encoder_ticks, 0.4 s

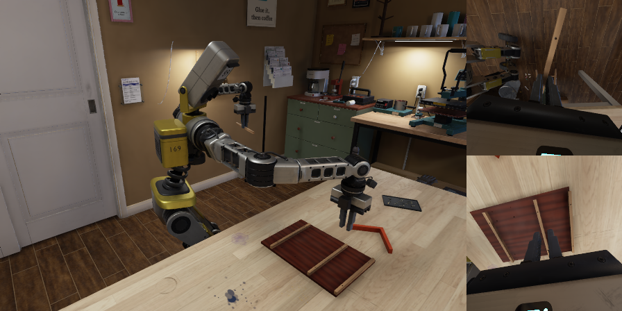R joints 114 87 -115 76 -88 89 -27, 362 -594 133, 0 0 -100, 27 -96 0, 15. L joints 113 55 -94 112 -71 99 -31, 386 222 257, 0 -1 -100, 100 0 0, 7. Torso joints 346. Base. Camera -292 -1175 679, 37 85 -36, 92 -40 0
3343,3041,741,2913,1042,3062,1740,15,3338,2674,982,3327,1236,3176,1690,7,346,0,0,2048

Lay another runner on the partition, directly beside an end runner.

3342,3047,745,2906,1035,3067,1730,15,3338,2674,982,3327,1236,3176,1690,0,347,0,0,2048
